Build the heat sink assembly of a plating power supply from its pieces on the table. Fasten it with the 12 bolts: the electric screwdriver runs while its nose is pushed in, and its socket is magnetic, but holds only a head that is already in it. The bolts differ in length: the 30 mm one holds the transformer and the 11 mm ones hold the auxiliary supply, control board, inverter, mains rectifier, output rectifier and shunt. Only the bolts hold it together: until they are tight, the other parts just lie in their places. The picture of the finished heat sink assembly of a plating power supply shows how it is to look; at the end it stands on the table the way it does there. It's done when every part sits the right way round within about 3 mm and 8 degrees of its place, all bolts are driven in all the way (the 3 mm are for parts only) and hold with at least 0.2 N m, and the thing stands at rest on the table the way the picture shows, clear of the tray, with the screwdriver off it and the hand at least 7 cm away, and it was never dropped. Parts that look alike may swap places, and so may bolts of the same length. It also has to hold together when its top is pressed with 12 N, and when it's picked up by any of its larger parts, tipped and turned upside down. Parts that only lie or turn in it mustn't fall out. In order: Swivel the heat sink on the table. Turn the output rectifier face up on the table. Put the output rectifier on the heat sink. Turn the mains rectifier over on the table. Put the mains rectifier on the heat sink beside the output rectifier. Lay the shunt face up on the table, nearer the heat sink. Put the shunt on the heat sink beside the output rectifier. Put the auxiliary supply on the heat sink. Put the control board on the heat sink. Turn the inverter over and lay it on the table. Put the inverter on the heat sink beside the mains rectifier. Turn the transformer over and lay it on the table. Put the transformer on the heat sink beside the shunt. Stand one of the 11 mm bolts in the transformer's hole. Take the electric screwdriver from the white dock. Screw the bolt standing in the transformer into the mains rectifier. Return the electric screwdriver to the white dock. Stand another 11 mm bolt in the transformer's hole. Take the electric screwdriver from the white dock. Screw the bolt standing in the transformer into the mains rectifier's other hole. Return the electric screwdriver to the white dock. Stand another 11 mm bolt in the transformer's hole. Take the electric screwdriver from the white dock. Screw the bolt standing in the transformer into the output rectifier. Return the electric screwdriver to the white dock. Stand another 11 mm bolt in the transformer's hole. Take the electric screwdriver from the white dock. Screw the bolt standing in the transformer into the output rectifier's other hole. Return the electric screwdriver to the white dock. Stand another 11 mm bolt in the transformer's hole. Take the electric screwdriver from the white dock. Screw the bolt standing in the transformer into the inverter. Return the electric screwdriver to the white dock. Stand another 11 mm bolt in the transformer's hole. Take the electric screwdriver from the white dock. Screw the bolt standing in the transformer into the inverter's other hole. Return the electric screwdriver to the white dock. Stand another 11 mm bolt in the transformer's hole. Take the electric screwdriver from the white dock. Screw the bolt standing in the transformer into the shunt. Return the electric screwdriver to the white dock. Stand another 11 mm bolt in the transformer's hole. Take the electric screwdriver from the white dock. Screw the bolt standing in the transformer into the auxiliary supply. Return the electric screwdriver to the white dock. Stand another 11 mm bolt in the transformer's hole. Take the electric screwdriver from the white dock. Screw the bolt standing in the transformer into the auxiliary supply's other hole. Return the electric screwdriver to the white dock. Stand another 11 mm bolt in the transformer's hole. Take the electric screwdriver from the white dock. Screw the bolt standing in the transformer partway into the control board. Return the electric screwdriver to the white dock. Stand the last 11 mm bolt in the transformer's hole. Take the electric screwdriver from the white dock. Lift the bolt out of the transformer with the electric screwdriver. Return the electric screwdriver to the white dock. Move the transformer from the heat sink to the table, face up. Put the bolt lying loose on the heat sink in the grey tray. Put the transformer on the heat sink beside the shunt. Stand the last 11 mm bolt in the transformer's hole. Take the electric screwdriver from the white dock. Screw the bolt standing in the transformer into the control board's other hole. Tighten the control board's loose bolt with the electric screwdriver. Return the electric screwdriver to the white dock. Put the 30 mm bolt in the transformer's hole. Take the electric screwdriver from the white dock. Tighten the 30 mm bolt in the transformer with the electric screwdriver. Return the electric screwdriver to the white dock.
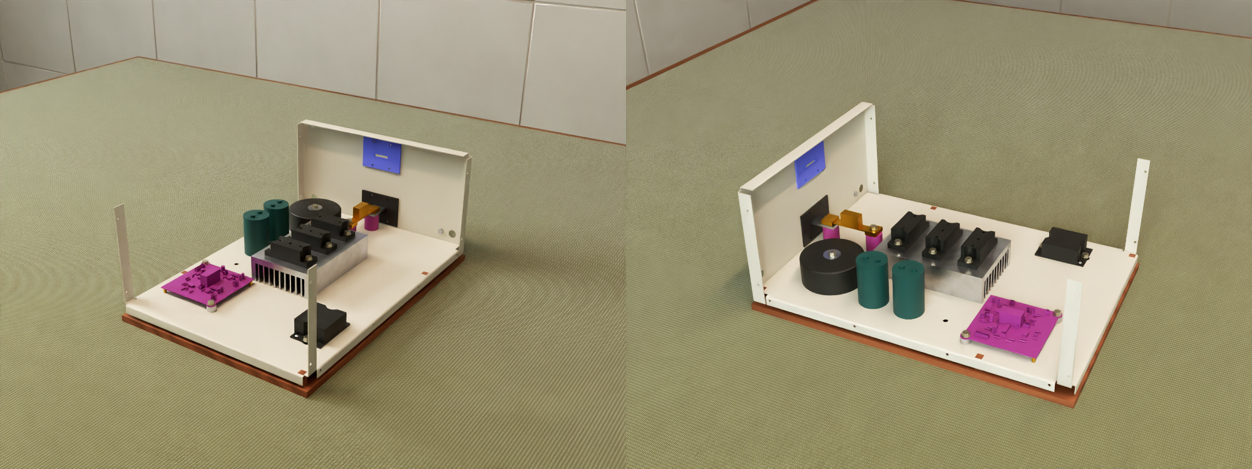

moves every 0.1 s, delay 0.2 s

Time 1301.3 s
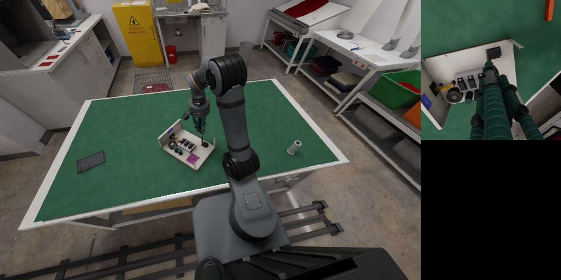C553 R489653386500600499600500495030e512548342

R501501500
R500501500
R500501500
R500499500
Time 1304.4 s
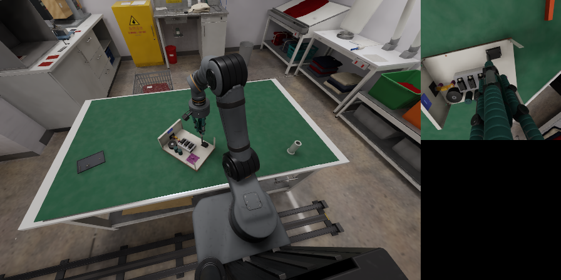C553 R489653386500600499600500495030e512548342

hold
hold
hold
hold
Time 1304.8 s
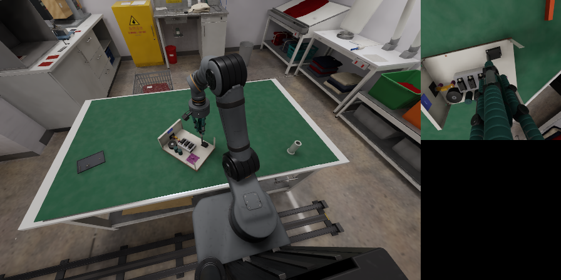C553 R489653386500600499600500495030e512548342

R500499499
hold
hold
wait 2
R501498500
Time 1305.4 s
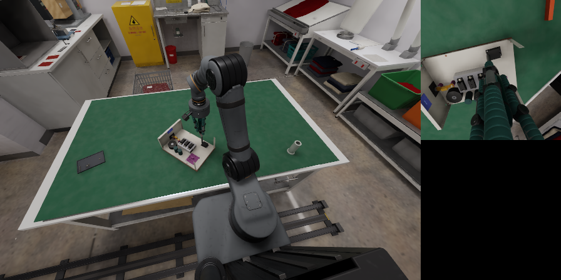C553 R489653386500600499600500495030e512548342

R501496500
hold
hold
hold
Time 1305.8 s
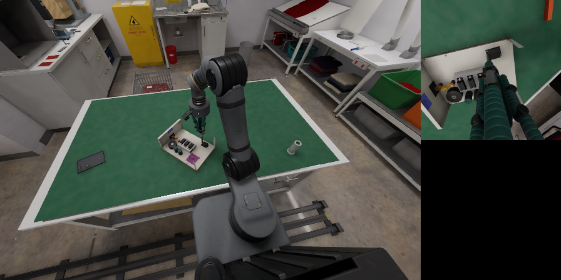C553 R489653386500600499600500495030e512548342

hold
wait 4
R501500500
hold
R500500499
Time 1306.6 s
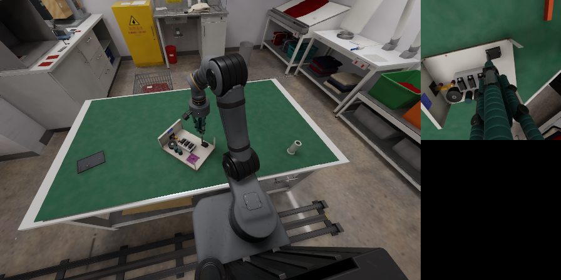C553 R489653386500600499600500495030e512548342

R500500499
R500501499
hold
R500501500
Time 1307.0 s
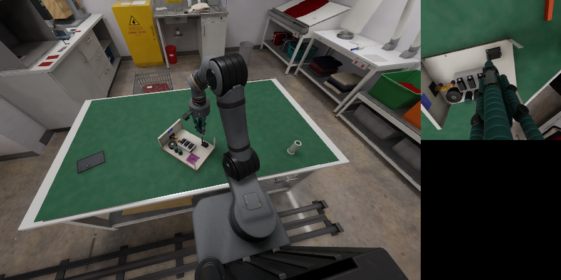C553 R489653386500600499600500495030e512548342

R500499500
hold
hold
hold
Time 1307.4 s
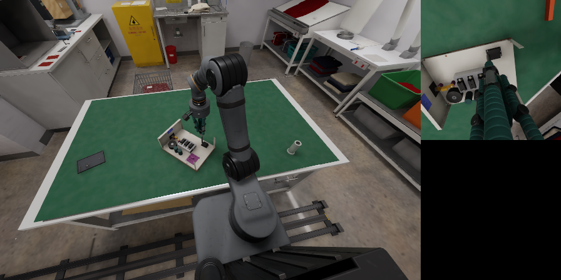C553 R489653386500600499600500495030e512548342

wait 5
R501498500
R501496500
R500496501
R498498501
hold
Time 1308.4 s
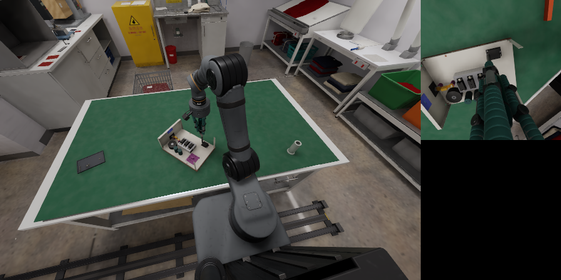C553 R489653386500600499600500495030e512548342

hold
R500499500
hold
hold
hold
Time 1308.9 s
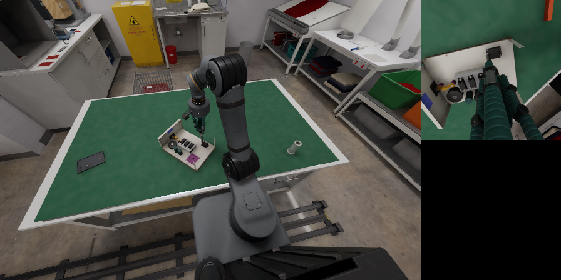C553 R489652386500600499600500495030e512548342

R500500500
hold
R500500500
R500501500
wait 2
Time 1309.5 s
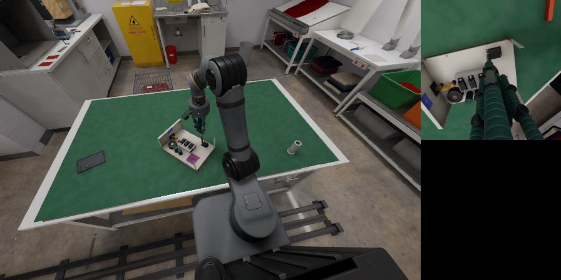C553 R489653386500600499600500495030e512548343

R500500500
R500501499
hold
R500499500
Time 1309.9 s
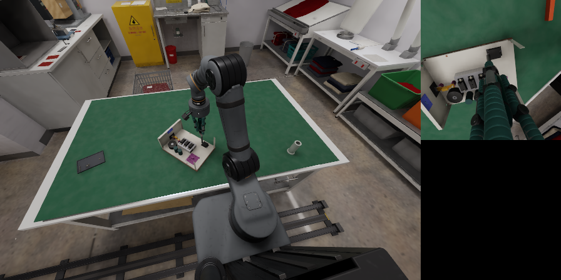C553 R489653386500600499600500495030e512548343

hold
hold
hold
hold
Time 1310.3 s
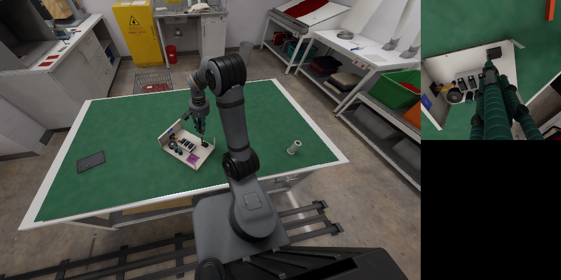C553 R489653386500600499600500495030e512548343

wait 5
R500497500
R501496500
R502497499
R502498498
R501499499
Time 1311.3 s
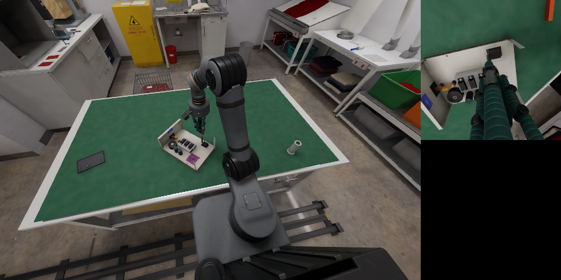C553 R489653386500600499600500495030e512548343

hold
hold
hold
hold
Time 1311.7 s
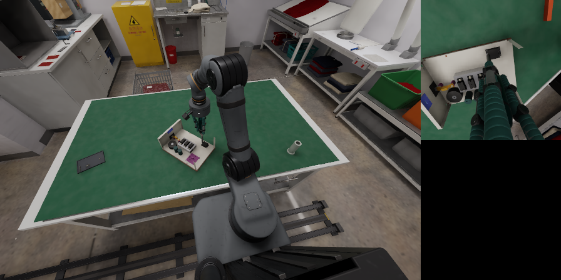C553 R489653386500600499600500495030e512548342

hold
R500500500
hold
R500501499
hold
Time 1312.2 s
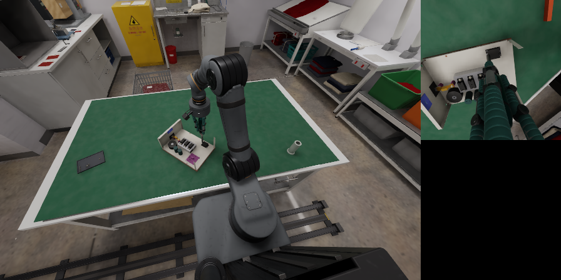C553 R489653386500600499600500495030e512548342

R500499500
hold
hold
hold
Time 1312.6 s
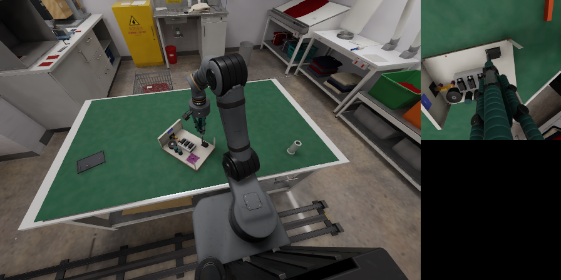C553 R489653386500600499600500495030e512548342

hold
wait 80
R500498500
hold
R500498500
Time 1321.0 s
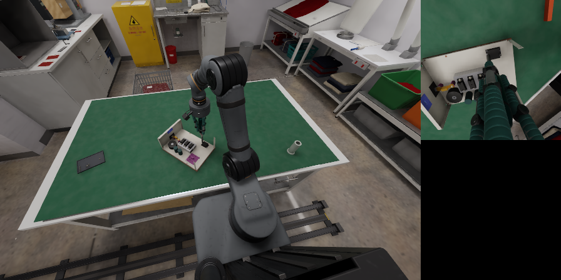C553 R489653386500600499600500495030e512548343

R499498501
hold
hold
hold
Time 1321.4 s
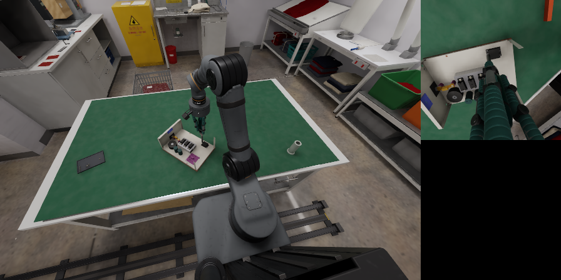C553 R489652387500600499600500495030e512548342

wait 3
R500500500
hold
R500501500
hold
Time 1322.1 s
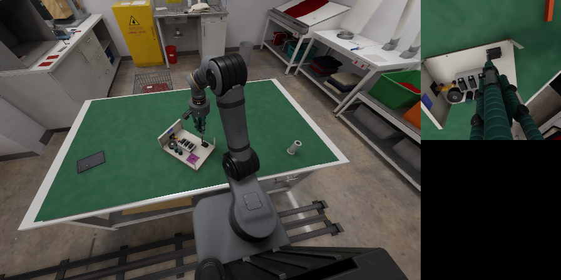C553 R489653387500600499600500495030e512548343

R500500499
R500500499
R500501500
hold
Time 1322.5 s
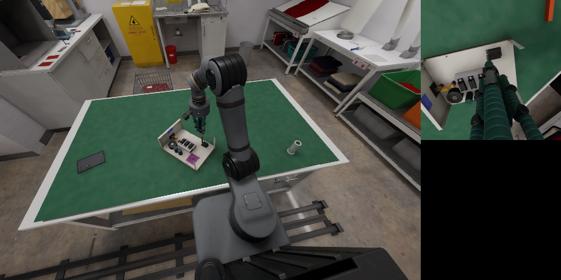C553 R489653386500600499600500495030e512548343

R500500500
R500500500
R500501499
hold
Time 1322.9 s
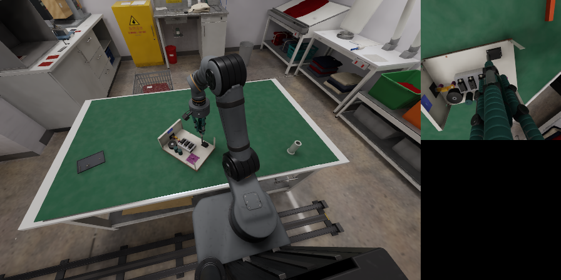C553 R489654387500600499600500495030e512548343

R500500500
R500500500
hold
R500501500
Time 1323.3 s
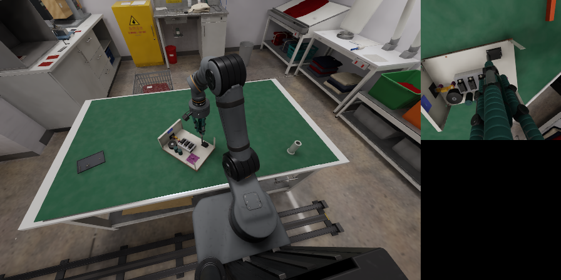C553 R489654387500600499600500495030e512549343

hold
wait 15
R500500499
hold
hold
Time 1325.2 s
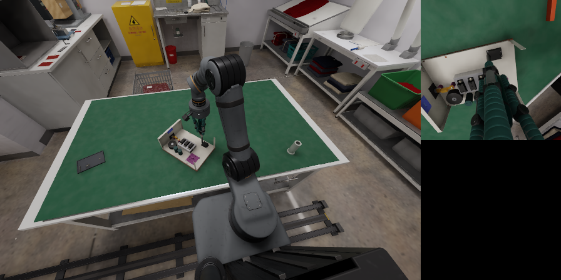C553 R489655387500600499600500495030e512549344

R501499500
R501499501
hold
R499499501
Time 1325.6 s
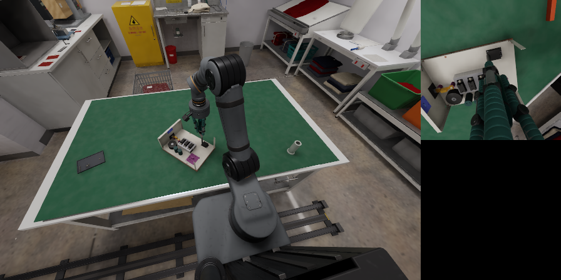C553 R489655386500600499600500495030e512549343

hold
R499499499
R500499499
R501499499
